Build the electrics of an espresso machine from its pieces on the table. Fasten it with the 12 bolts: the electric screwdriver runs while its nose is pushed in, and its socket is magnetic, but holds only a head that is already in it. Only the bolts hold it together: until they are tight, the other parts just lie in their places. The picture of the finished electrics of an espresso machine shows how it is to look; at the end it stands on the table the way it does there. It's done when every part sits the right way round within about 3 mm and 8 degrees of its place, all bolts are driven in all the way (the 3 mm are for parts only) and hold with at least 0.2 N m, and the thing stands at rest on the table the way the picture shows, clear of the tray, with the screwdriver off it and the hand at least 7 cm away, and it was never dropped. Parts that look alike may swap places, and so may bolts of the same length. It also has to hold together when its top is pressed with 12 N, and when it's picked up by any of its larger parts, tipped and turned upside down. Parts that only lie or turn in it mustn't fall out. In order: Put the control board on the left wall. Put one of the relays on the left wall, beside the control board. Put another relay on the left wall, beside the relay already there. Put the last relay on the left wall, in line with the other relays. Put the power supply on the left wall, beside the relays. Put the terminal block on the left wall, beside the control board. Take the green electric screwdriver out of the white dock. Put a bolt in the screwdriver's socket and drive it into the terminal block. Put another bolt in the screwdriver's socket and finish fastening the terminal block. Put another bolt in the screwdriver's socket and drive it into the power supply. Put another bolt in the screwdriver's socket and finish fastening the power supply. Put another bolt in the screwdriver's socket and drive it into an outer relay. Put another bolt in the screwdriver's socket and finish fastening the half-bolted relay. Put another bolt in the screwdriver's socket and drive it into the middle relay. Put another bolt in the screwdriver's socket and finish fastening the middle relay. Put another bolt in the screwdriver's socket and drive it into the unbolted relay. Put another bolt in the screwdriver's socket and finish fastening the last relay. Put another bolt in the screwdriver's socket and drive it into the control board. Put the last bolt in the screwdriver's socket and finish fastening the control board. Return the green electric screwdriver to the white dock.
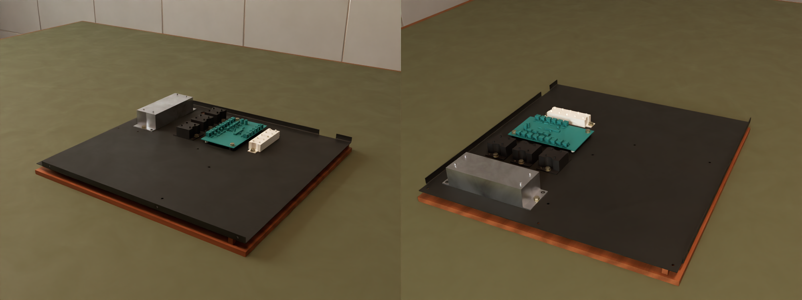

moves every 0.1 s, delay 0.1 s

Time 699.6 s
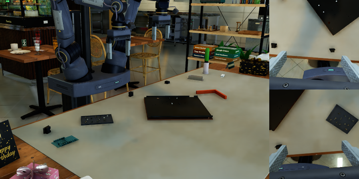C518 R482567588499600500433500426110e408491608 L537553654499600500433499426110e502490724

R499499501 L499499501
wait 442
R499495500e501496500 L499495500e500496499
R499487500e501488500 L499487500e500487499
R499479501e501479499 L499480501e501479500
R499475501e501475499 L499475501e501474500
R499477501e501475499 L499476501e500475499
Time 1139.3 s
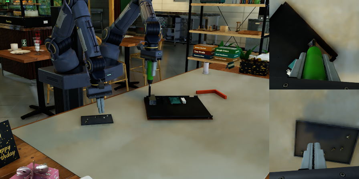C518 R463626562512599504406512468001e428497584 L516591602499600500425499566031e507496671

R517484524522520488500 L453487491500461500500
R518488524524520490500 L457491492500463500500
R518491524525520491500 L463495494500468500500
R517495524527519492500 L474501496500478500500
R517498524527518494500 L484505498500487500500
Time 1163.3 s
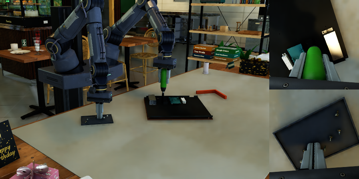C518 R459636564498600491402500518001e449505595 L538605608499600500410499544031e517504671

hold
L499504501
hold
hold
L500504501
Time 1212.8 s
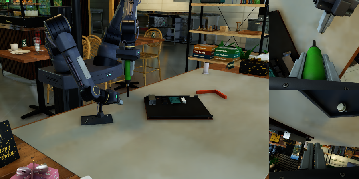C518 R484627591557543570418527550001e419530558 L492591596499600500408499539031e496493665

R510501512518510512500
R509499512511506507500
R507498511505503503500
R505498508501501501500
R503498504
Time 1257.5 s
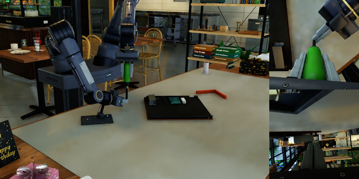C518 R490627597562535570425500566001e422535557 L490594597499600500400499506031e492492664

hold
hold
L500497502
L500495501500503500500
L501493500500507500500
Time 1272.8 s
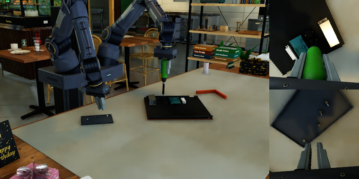C518 R460628571513598516414504550010e432499585 L541594616500600499414500551031e516497681

R484506486488497510500 L509507505500495500500
R489509491492498506500 L503505502500497500500
R494509497496499503500
R497507500 L500499500
hold
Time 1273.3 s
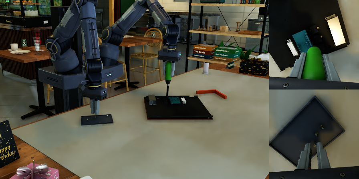C518 R454632565500600500412500547010e443500593 L545597617499600499410499544031e518499681

hold
hold
hold
hold
hold
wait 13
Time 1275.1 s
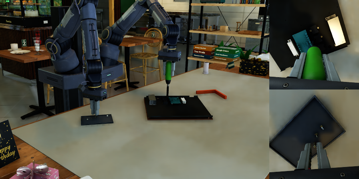C518 R454632565500600500412500547010e443501593 L545597617499600499410499544031e518499680

hold
hold
hold
hold
hold
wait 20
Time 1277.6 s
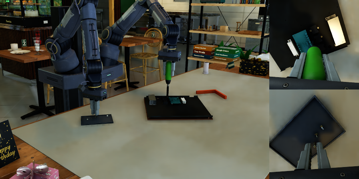C518 R454632565500600500412500547010e443501593 L545597617499600499410499544031e518499680

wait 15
R499500500 L499499501
R499502500500499500500
R499503500 L499501502
R499505500 L500504502
R499506500 L500506501
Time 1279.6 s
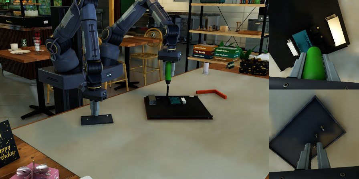C518 R454633565500600500411500546010e443501592 L545597617499600499410500544031e518500680

R499505500 L499506501
R499504500 L499504501
R499503501 L499502500
R500501501500500500496 L499501500
L498500500
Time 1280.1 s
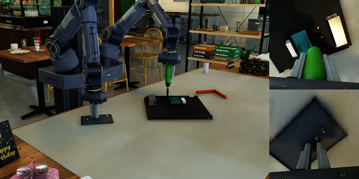C518 R453636565500600500411500546010e444503590 L545601617499600499410499544031e519501679

L498500501
L498501501
L499501501
L499501501
L500500501
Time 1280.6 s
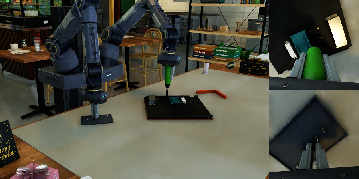C518 R454636565500600500411500546006e444504590 L545602617499600499410499544031e519501679

hold
hold
L499499501
hold
hold
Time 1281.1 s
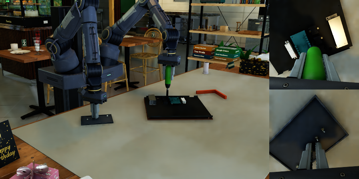C518 R454636565500600500411500546006e444504590 L545603618499600499410499544031e519501679

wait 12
R499498501
R499497501500501500500 L499499500
R500495501500506500500 L499500500
R501494501500513500500 L499501500
R503496501500522500500 L499502501
R504498501500527500500 L499504501
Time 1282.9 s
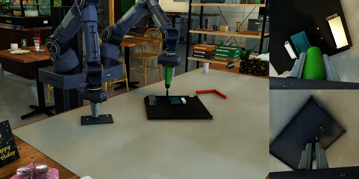C518 R454634565500600500416500554006e445502592 L545603617499600500410499544031e519502679

R504501501500526500500 L500506501
R503503501500521500500 L500506501
R501504501500513500500
R500504501 L499504501
R500503501
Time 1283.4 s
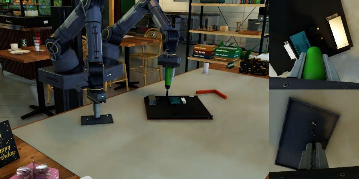C518 R456635565500600501445499583006e450505596 L545604617499600500410499544031e520502678

R500501500500500500505
R500500500 L500504501
hold
R499500501
hold
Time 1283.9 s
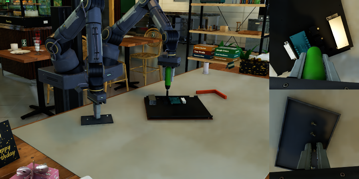C518 R456636565500600501446499584011e450505595 L545604617499600500410499544031e520503678

hold
hold
hold
L499504501
hold
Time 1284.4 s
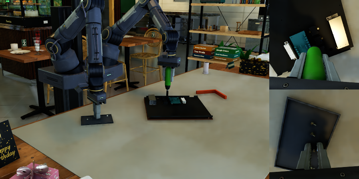C518 R456636565500600501446499584011e450505595 L545604617499600500410499544031e520503678

hold
L500504501
hold
hold
hold
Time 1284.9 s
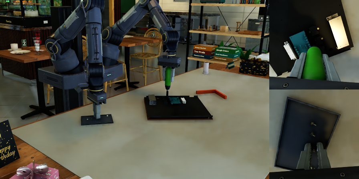C518 R456636565500600501446499584011e450505595 L545605617499600500410499544031e520503678

hold
hold
hold
hold
hold
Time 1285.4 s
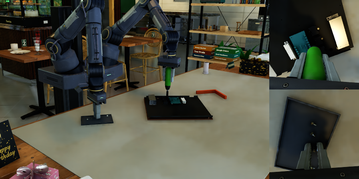C518 R456636565500600501446499584011e450505595 L545605617499600500410499543031e520503678

hold
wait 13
R499499500499500500500
R498499499498501502500 L500502501
R497499499497501504500 L500499501
R497499499497501504500 L499496501
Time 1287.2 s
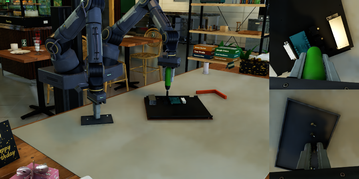C518 R455636565499600499446500584011e451505596 L545605617499600500410499544031e520503678

R497499498498501504500 L499493501
R497500499498500503500 L499488501
R498500500499500501500 L499482501
L499481501
R499501500 L499483500
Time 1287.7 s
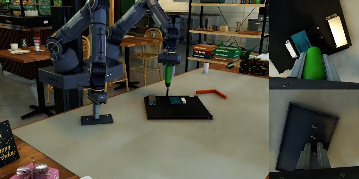C518 R454636564493600496447500585011e455507601 L545600618499600499410499544031e519500680

L499487500
L499492500
hold
R500500501 L499498501
hold
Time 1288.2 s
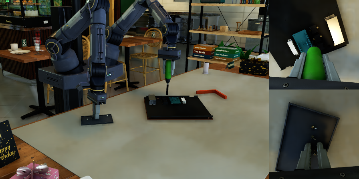C518 R454636564493600496447500585011e455507601 L545595617499600499410499544031e517499681

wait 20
R499500500500500500489
hold
hold
hold
R499500501
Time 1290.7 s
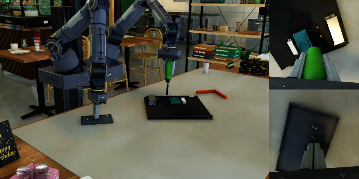C518 R454636564493600496447500585001e455507601 L545595618499600499410499544031e517498681

hold
hold
hold
hold
hold
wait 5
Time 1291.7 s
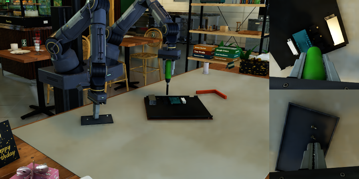C518 R454636564493600496447500585001e455507601 L545595618499600499410499544031e517498681

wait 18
L497498500
R499498500 L491497498500502500500
R500494501 L482495494500503500500
R501489502501500499500 L471493490500504500500
R503486504503499497500 L461492488500506500500
R507484507506498494500 L454491485500507500500
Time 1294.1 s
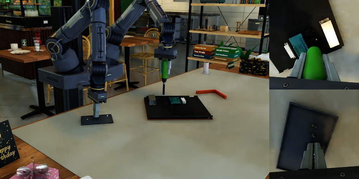C518 R455634565493600496447500585001e455505602 L538594615499600500412499547031e515497680

R512485512510497491500 L451490483500507500500
R517488517515496487500 L451490483500508500500
R520491519517495483500 L451490484500508500500
R522492520518495481500 L450490485500507500500
R523494521519495481500e473510464 L452491485500507500500
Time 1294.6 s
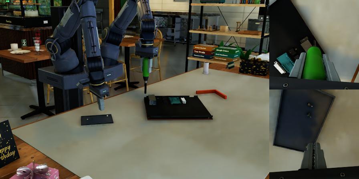C518 R462627572512598518441493580001e440499592 L512589606499600500420499559031e506493675

R523495522518495480500 L456494486500507501500
R523497522518496479500 L463498489500506501500
R522498521517496479500 L474503493500504500500
R522500521517496479500 L484507496
R522502521517497479500 L493508499499501500500
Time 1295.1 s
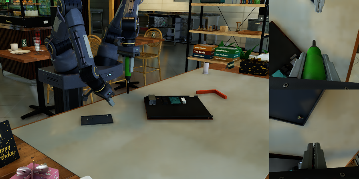C518 R474625583542576549431492572001e427508574 L491588599499600500427499568031e499492668

R521503520516498480500 L499505501
R521503520515498480500 L500502502
R519503519512499483500e501540483
R516502516507499489500
R513500515504499494500
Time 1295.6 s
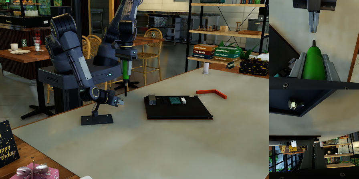C518 R486627593561541568426498567001e424529560 L489591599499600500427500569031e498493667

R509499511502500498500
R504498507
hold
R500499502
hold
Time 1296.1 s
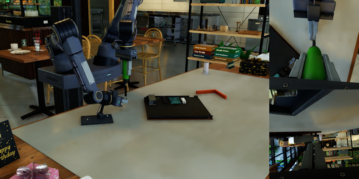C518 R490627597562535570425499567001e426533559 L489591599499600500427500569031e498493667

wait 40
L500499501
L501500500
L502502499
L502503499
R500499501 L501502499
L501501500
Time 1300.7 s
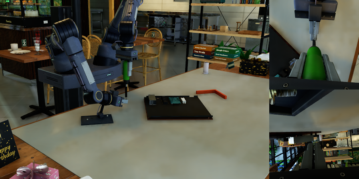C518 R490627597562535570425499567001e426533559 L490592598499600500427499569031e499494666

L501501501
hold
L500500501
L499501501
L499501501500499500500
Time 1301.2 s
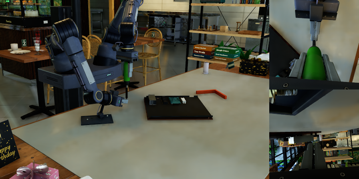C518 R490627597562535570425499567001e426533559 L490593598499600500427500569031e499494665

L500500501500496500500
L500500501500492500500
L500500501500491500500
L499500501500491500500
L499500501500491500500
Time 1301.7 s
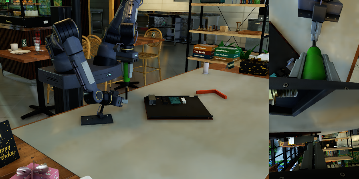C518 R490627597562535570425499567001e426533559 L490594598499600500421499561031e498494665

L499499501500491500500
L500499501
hold
hold
hold
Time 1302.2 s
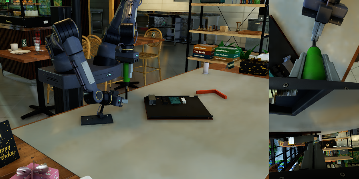C518 R490627597562535570425499567001e426533559 L490594597499600500414499552031e497494664

hold
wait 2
R500500501500500500515
R500500501500500500507
hold
hold
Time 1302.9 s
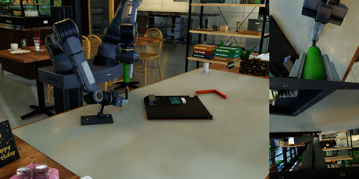C518 R490627597562535570425499567001e426533559 L490594597499600500415499552031e497494664

hold
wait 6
L500497502
L500496502
L500494501
L499492501
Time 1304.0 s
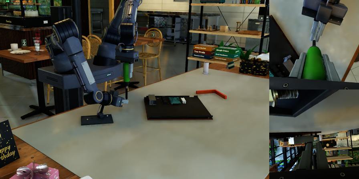C518 R490627597562535570425499567007e426533559 L490594598499600500415499552031e497494664

L499492501
L500492501
L500494501
L500496501
L500497501
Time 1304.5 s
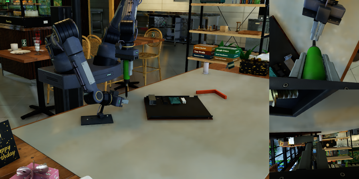C518 R490627597562535570425499567007e426533559 L490591597499600500415499552031e497493666

hold
hold
hold
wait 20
R500499501499500499500 L501499502
R498499500495498497500 L505499505
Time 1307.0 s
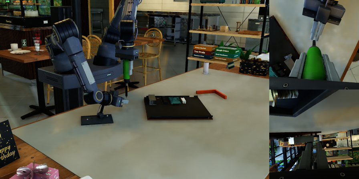C518 R490627597562535570425499567007e426533559 L490590597499600500415499552031e497493666

R495499498490495495500 L511498509500499500500
R492500495483491490500 L520499514
R489500492476486486500 L528500518500498500500
R487500490470482483500 L535500522500498500500
R485500489467480482500 L538500524500498500500
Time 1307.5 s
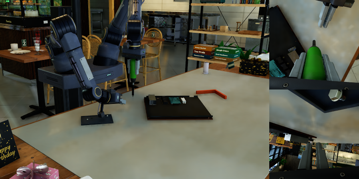C518 R486627594558545568418531549007e423529560 L500591604499600500413499550031e500492670

R484501488467478482500 L540501526500498500500
R484501488469476483500 L539501525500498499500
R484500488469473483500 L540501526500498499500
R484500488470472484500 L539500526500498500500
R484500488471471486500 L537501525500498500500
